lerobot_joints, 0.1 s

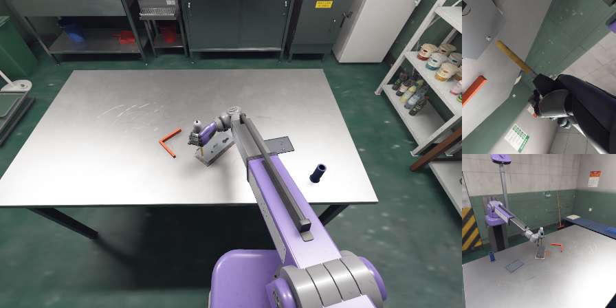R joints -15 73 215 75 -100 155, 620 376 171, 14 99 -9, -98 13 -17, 0, tips 36 66 101, 19 31 74, 5 29 74, -8 26 69, -20 27 69. Torso joints 685. Base. Head 1 55. Camera 29 173 894, 57 1 -82, 2 -100 0
{"j1.pos": -14.5, "j2.pos": 73.1, "j3.pos": 214.7, "j4.pos": 75.4, "j5.pos": -99.8, "j6.pos": 155.5, "grip.pos": 0, "thumb_x.pos": 36.4, "thumb_y.pos": 65.6, "thumb_z.pos": 101.1, "index_x.pos": 19.1, "index_y.pos": 31.5, "index_z.pos": 73.5, "middle_x.pos": 5.4, "middle_y.pos": 29.1, "middle_z.pos": 73.9, "ring_x.pos": -8.5, "ring_y.pos": 25.9, "ring_z.pos": 68.6, "little_x.pos": -20.1, "little_y.pos": 27.2, "little_z.pos": 69.4, "t1.pos": 685.0, "forward.pos": 0.0, "left.pos": 0.0, "turn_left.pos": 0.0, "pan.pos": 1.0, "tilt.pos": 55.0}

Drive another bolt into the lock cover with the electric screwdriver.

{"j1.pos": -14.4, "j2.pos": 73.6, "j3.pos": 216.3, "j4.pos": 74.0, "j5.pos": -100.0, "j6.pos": 155.4, "grip.pos": 0, "thumb_x.pos": 34.1, "thumb_y.pos": 70.4, "thumb_z.pos": 98.7, "index_x.pos": 20.1, "index_y.pos": 30.5, "index_z.pos": 64.6, "middle_x.pos": 5.4, "middle_y.pos": 28.2, "middle_z.pos": 73.0, "ring_x.pos": -8.3, "ring_y.pos": 28.0, "ring_z.pos": 51.6, "little_x.pos": -18.1, "little_y.pos": 27.2, "little_z.pos": 50.4, "t1.pos": 685.1, "forward.pos": 0.0, "left.pos": 0.0, "turn_left.pos": 0.0, "pan.pos": 0.9, "tilt.pos": 55.0}
